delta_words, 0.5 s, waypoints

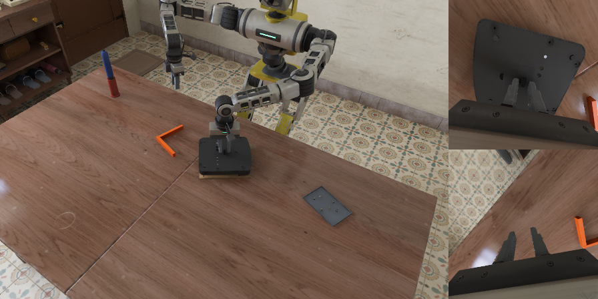R -213 869 1308, -5 100 -1, 44 1 -90, 31. L 11 926 946, 1 100 -1, -100 1 -4, 20. Base. Camera 1748, 1 70 71, 100 -1 0

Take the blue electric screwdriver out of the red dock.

R left 90 up 64 away 1 tipaway 3 ccw 43 tipleft 10 open 6 L right 24 up 24 near 4 ccw 3 close 1 B500500500
